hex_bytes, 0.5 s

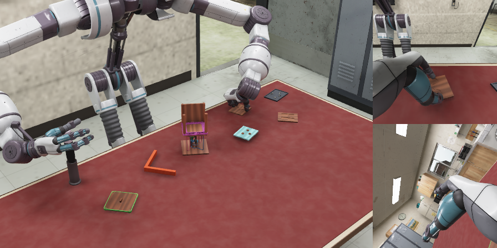R -374 859 1420, 86 -25 45, 42 -16 -89, 119, tips 21 -14 152, 33 127 155, 9 130 155. L 236 1157 2099, 29 87 41, 82 0 -58, 34, tips 22 -20 154, 22 -93 154, 8 -56 79. Base. Camera 1180, -1 51 86, 100 2 0

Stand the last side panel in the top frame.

8008008008008008000008008008008008008008008008008228067C7800800800D6F800800800800800800800800800800800800
